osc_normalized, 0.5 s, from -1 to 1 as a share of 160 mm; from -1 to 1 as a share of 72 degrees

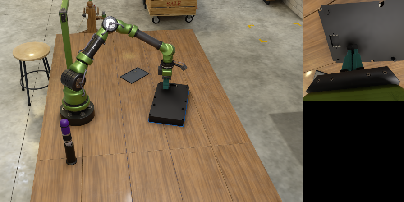R 466 108 831, 0 0 -100, -18 -98 0, 7. Camera 143 -1389 1902, 13 78 -61, 99 -14 3

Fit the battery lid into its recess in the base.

[0.190, 0.247, 0.011, -0.004, 0.005, -0.088, 0.91]
